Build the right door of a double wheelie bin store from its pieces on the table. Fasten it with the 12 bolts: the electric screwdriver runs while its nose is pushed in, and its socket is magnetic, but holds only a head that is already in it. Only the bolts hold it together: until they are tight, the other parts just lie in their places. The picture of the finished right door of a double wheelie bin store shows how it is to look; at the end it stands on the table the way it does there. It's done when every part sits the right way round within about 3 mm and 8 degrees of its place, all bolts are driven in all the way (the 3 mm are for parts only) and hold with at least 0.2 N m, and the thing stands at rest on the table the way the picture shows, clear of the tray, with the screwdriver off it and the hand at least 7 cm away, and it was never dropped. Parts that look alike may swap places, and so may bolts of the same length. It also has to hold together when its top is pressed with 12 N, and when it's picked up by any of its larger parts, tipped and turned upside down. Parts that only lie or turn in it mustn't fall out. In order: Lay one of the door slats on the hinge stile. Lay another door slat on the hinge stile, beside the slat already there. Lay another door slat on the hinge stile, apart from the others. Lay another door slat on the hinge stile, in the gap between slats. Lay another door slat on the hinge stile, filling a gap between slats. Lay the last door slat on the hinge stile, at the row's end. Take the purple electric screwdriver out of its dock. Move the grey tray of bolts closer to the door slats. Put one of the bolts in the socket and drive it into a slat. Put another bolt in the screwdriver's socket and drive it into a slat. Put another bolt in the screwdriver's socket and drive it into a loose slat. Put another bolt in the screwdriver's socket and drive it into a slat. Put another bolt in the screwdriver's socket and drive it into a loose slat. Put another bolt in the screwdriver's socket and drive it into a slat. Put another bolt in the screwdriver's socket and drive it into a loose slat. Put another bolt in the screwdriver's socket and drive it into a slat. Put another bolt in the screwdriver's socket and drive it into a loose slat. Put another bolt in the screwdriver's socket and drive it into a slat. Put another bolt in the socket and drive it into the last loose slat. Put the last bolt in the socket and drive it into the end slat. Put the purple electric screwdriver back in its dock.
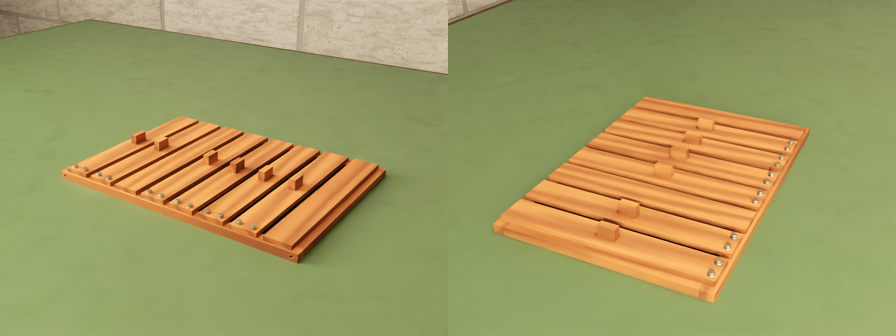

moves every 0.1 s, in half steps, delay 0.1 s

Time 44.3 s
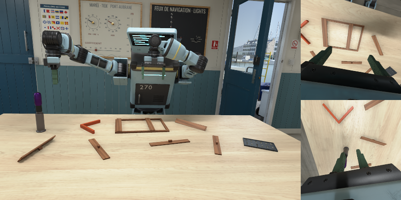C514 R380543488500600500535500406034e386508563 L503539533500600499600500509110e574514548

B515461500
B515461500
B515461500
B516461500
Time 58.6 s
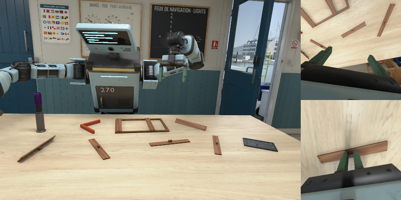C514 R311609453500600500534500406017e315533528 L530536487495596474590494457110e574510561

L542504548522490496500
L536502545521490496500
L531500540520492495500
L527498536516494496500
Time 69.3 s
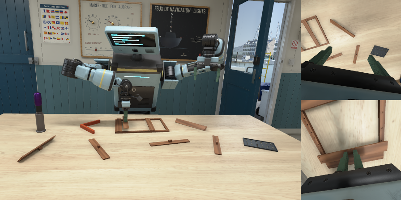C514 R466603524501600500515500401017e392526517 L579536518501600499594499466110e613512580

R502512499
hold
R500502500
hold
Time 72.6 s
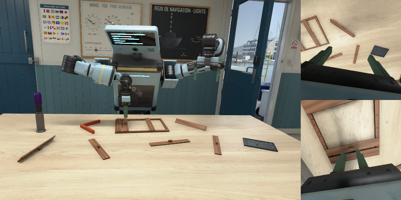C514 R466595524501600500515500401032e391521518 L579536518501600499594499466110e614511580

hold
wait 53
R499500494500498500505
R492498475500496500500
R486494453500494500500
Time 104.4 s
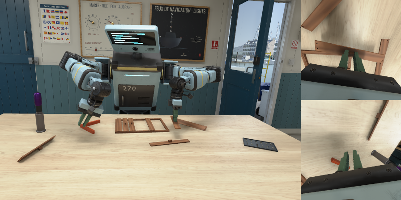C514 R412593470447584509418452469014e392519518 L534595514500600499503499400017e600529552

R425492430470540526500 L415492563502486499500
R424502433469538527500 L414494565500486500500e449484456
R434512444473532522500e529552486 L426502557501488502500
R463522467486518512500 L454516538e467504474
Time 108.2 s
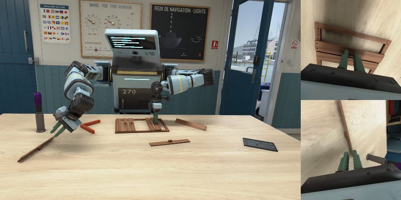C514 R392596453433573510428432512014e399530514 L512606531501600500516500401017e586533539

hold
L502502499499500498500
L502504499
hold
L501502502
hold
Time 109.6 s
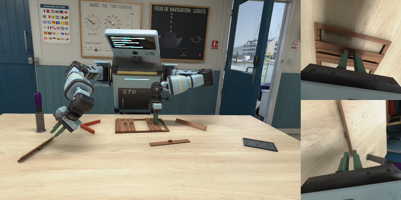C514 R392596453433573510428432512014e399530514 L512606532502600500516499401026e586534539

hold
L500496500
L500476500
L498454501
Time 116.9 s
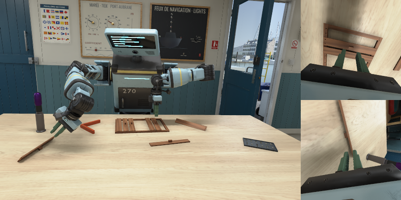C514 R392596453433573510428432512014e400530514 L511594532502600500516499401032e586526540

R470532506
R462540508e464532504
R463540507500502500500
R472528503
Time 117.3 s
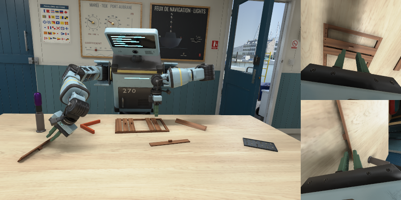C514 R385603455433573511428432512014e394535515 L511595532502600500516499401032e586526540

R485518501
R489514501
R492508502
hold
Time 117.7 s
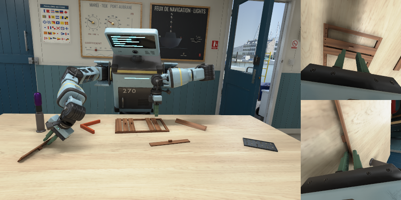C514 R382607455433573511428432512014e392538515 L511594532502600500516499401032e586526540

hold
R502500499500500500486
hold
hold
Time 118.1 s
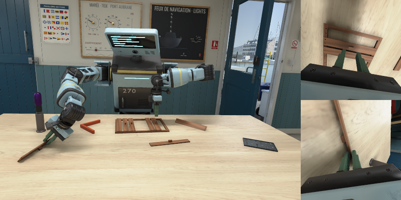C514 R382607455433573511428432512005e392538516 L511594532502600500516499401032e586526540

R500500500
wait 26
R500498500 L500498500
R500486500 L500486500
R500472500 L500470496498500501505
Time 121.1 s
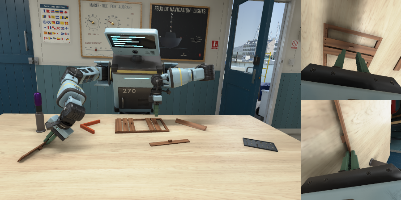C514 R382607455433573511428432512004e392538516 L511594532502600500516499401032e586526540

R500454500 L497448481491494504500
R501442502 L497432463482486509497
R508434503 L496422444473480513500
R514434506502500499500 L496420428467474519500e521466528
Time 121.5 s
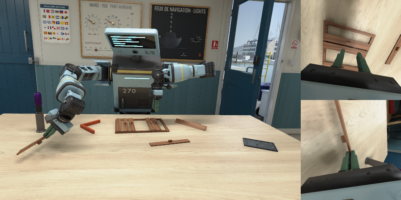C514 R382598455433573511428432512004e390533516 L511584528499600493521493402035e588522543

R529436508506498495500 L492418421462472523500
R544440512510494488500e506462504 L491416419462472526500
R564446517519490475500 L491416419463474530500
R583456523526486462500 L491416419466476530500
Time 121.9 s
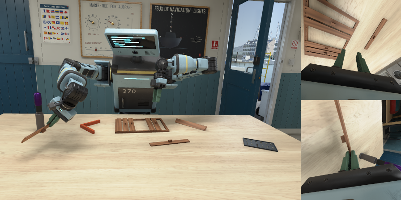C514 R388584457436576512425435508004e389525518 L509566511487593466542474413034e592515548

R595470529529484459500 L491420424467476532500
R602472530528482457500e517488498 L494414425467476532500
R604476533524480454500 L496426437472482530500e507502510
R603478531521478453500e513496498 L495444453478488522500
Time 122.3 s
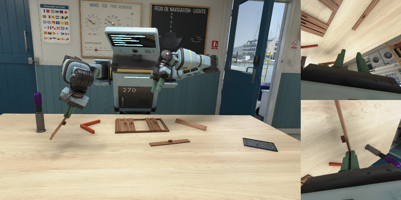C514 R407576462458588522409460488004e392522517 L508548495475577441563467430034e595513551

R601482532520478454500 L496474475488494513500
R605468526516478452500 L497484490
R604476529513478451500
R605480530512478452500e512508496
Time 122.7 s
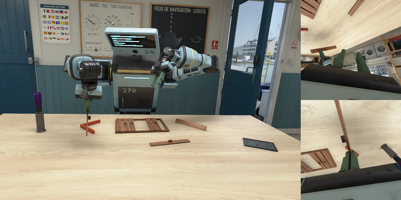C514 R430571469486594530405495469004e395522517 L507540488471568432571468437034e595514551

R605476530509478451500 Le499500503
R602472530506478450500
R602468525503480447500
R603474522501480448500
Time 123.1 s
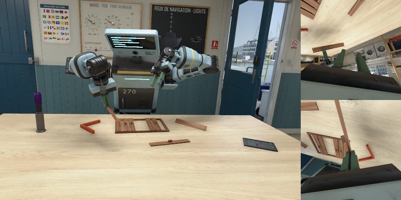C514 R455565476518591537419535452004e397525516 L507540488471568432570468437034e595514551

R602474521496480448500e511520495
R603474522494482447500
R603470522492484448500
R600472521490486449500e515530495
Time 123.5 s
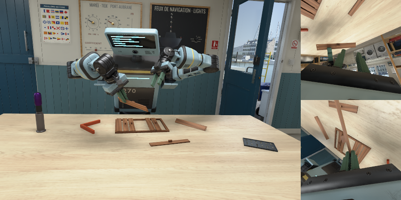C514 R477559481545580539446560441004e400530514 L507540488471568433570468437034e595513551

R586472520489488456500 Le499504498
R566478516492492466500e509518496
R536492509497496481500
R513488503
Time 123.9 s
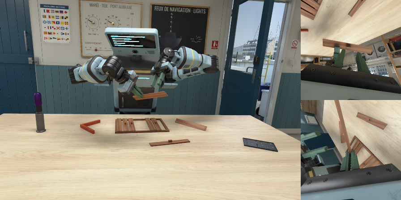C514 R493554485563567539469568434004e402534514 L507541488471568433570468437034e595515551

R501500502499500498500
hold
hold
hold
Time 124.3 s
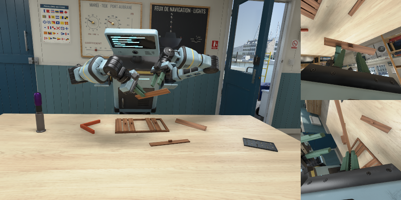C514 R494553485565566539470568433004e402534514 L507540488471568433570468437034e595514551

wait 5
L499502498
L496508491
L493516481
L489522474
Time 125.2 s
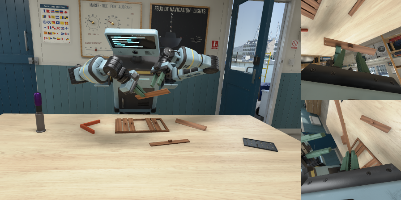C514 R494553485564566539470568433004e402534514 L506541487471568433570468437034e595515551

L488526472
L490524476498500501500
L490522480
L495518485
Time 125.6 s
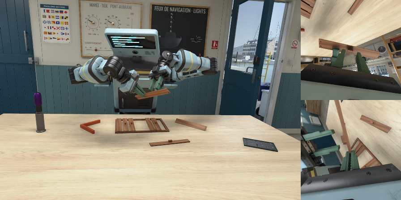C514 R494553485564566539470568433004e402534514 L504546482471568432570468437034e592518547

L496512487e495500494
L496508488
L496506493
hold
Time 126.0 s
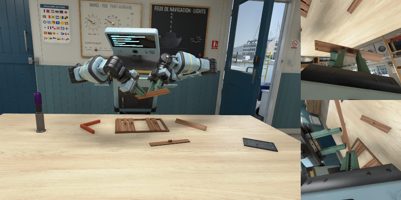C514 R494553485564566539470568433004e402533514 L503549479470567432571467437034e591518546

hold
L500500500500500500466
hold
L500500500
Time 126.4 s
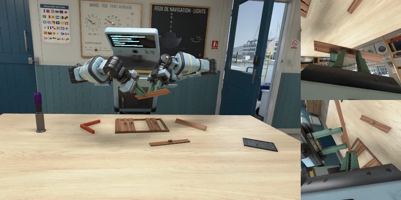C514 R494553485564566539470568433004e402534514 L503550479471567432571468437026e590519545

R500500500
hold
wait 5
R500500500500500500520
hold
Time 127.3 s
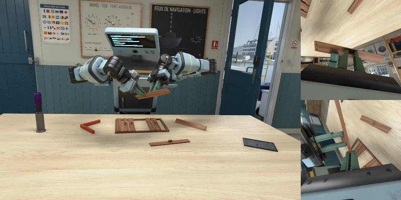C514 R494553485565566539470568433004e402533514 L503550479470567432570468437017e590519545

hold
hold
R490492494
R474474484
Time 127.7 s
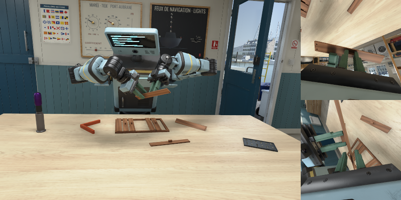C514 R493553484565566539470568433024e402533514 L503550478471567432571468437017e590519545

R462460477 L498500501
R460458473
R470468479
hold
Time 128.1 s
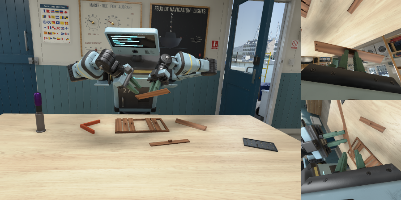C514 R486545480565566539470568433024e401529514 L503550479471567432571467437017e590519545

hold
hold
R500500500
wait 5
L499502503502500499500
L496518518507504492500
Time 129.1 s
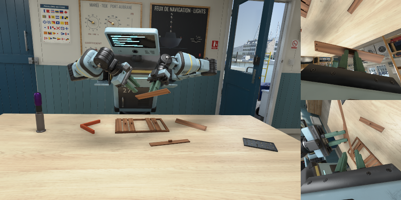C514 R486544479565566539470568433024e401529514 L503550479471567432571468437017e590519545

L491536536513510485500
L486554556520514477500
L483566573529518472500e476490487
Re502500499 L484572584532522470500
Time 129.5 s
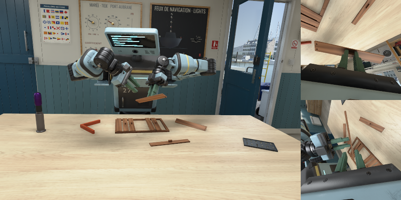C514 R486544479565566539470568433024e401529514 L501558488475578443561467428017e588518544

L487574585532522470500e472498480
L486570583531524473500
L487578582534524474500
L487572580533524477500
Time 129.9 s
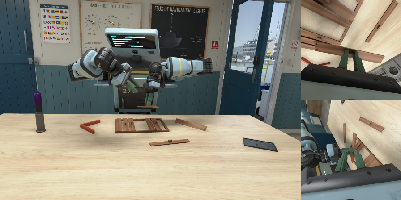C514 R486545479565566539470568433024e401530514 L498574506485593467541475412017e582518540

L485574581534524479500
L483574582535526480500e454526471
Re500496500 L486568574534524483500
L490556552521516489500
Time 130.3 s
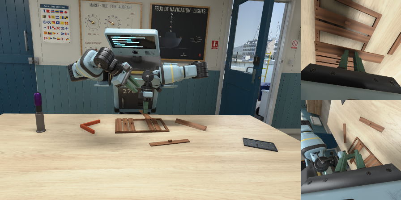C514 R486545479564566539470568433024e402530514 L494592525499600496519496402017e571524532

L496540522509506496500
L500524509
L500506500
hold
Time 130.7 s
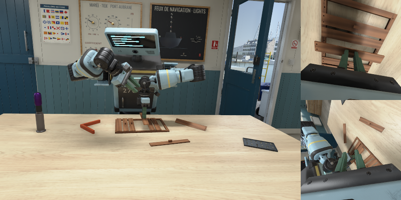C514 R486544479565566539470568433024e401529514 L494598529501600500516500401017e569527531

hold
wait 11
L500508500
L500520500499500503500
L502528499
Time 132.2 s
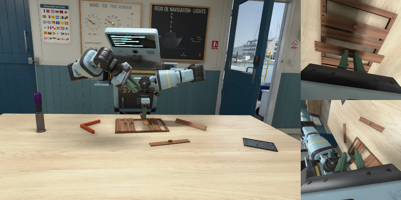C514 R486544479565566539470568433024e401529514 L494599529500600500516500401017e569527531

L503532501
L501528502
L500520500
L502512499
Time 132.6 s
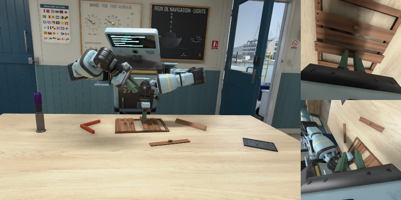C514 R486544479565566539470568433024e401529514 L494605529499600500516500401017e569531531

hold
hold
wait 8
L498500501
L498502501
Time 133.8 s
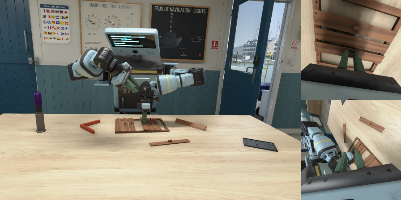C514 R486544479565566539470568433024e401529514 L494606529499600499516500401017e570532531

L498504501
L497506499
hold
L500502500
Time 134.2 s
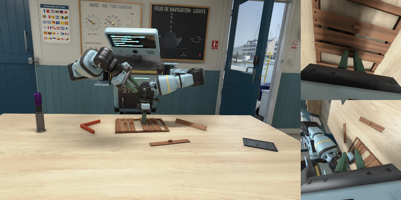C514 R486544479565566539470568433024e401529514 L494607529499600499516500401017e569533530

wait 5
L500500500500500500515
hold
hold
hold
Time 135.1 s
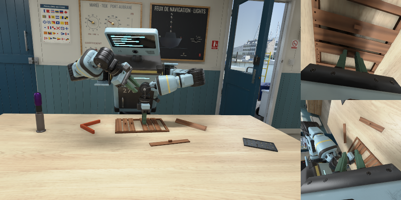C514 R486544479565566539470568433024e401529514 L494607529499600500516500401032e569533530

L500494500
L500472500
L499452498
L500446500
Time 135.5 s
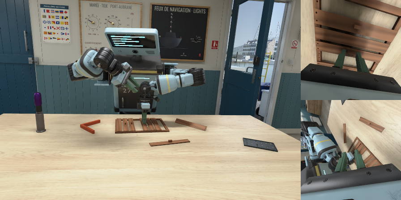C514 R486544479565566539470568433024e401529514 L494604529499600500516500401032e569532531

L501454502
L501472502
L500492500
hold
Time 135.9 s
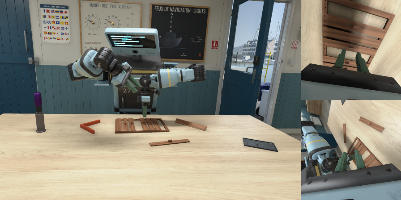C514 R486544479565566539470568433024e401529514 L494595529499600499516500401032e570527532

hold
hold
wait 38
L501500497500502500505
L511498481500514500500
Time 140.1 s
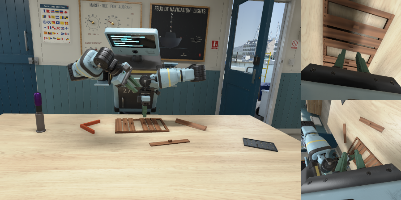C514 R486544479565566539470568433024e401529514 L494595528499600499515500401034e570527532

L523496462500528500500e520496508
L536494442500542500497
L545492428498554501500
R500500500 L548490422500558500500
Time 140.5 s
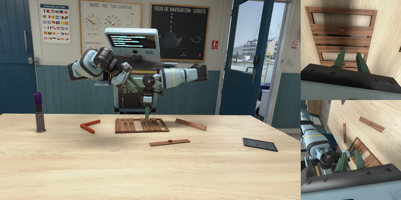C514 R486544479565566539470568433024e401530514 L499594519499600500492500400034e574527533

L551490419499560498500
L548492418497560499500
L548492418498560501500e510502506
Re502498499 L549490415500560500500
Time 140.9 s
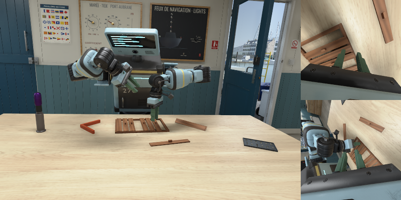C514 R486544479565566539470568433024e401530514 L510592502499600499450499414034e579529535

L547490414499560498500
L547496419499562498500
L548490418498560501500e487500493
L548498422498558501500
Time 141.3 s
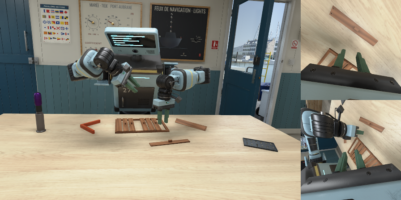C514 R485544479565566539470568433024e401529514 L521590483500600500417500444034e578531535

L542504428497554499500
L528516453497534499500
L511524481
L503518496
